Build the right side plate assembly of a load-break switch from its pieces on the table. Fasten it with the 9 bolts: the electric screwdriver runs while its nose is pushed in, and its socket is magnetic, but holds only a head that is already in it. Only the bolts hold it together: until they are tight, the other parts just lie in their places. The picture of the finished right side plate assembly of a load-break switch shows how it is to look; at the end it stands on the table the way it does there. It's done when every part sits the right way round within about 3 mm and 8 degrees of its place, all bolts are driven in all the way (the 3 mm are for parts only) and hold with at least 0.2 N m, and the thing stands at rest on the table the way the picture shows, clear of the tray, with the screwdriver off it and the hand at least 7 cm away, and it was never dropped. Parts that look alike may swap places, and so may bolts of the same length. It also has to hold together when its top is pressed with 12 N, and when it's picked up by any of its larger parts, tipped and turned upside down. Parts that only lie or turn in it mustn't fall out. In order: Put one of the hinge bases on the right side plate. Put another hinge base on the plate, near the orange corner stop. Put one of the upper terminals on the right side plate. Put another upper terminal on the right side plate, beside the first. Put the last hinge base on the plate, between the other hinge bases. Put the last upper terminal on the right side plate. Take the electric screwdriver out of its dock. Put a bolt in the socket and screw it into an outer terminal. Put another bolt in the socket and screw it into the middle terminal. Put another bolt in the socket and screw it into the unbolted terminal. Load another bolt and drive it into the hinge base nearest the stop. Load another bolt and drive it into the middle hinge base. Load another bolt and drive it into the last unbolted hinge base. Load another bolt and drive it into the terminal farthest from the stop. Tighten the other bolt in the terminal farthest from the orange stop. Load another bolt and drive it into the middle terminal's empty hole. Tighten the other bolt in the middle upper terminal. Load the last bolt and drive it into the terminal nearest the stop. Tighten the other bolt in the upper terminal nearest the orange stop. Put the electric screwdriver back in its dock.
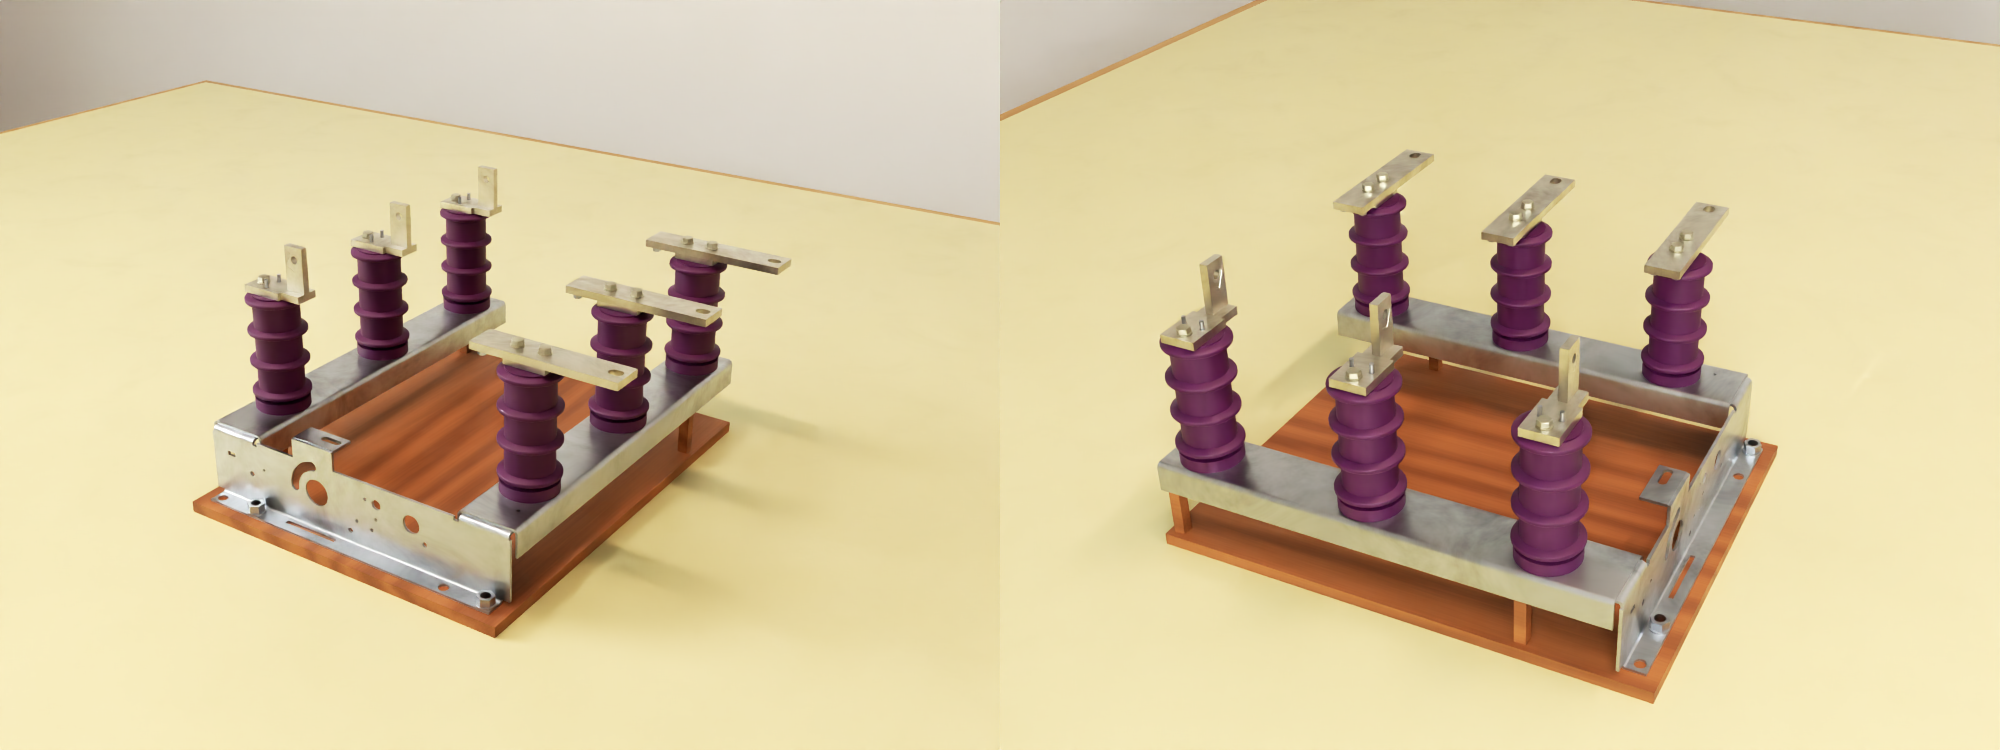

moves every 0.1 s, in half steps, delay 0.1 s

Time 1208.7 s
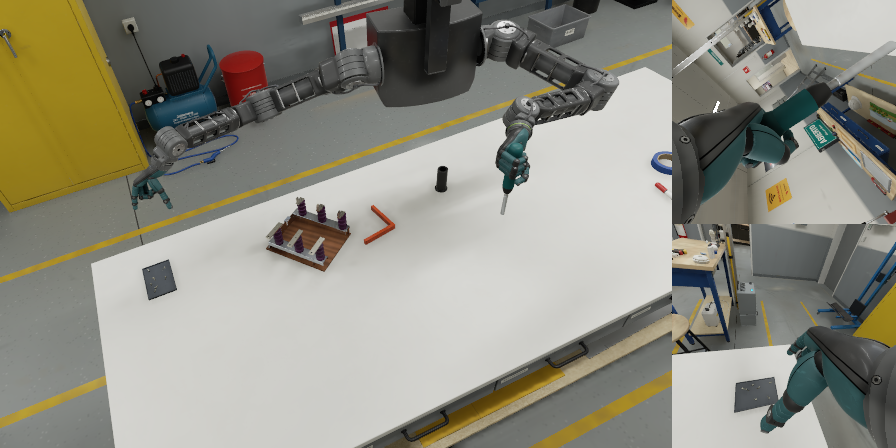C546 R330763536502592462401507512072t515488623i515605624m506543574r490540566e417731617 L595706479535506406594495535000t536438603i520465571m506466571r491469565e672716584

R500542498e498546500 L502542500
R501552498e498554500 L502550500e502550500
R502560500e498562500 L500558500e502556500
R500566500e499568502 L498564500e501564498
R500570500e495574503 L500568500e501568498
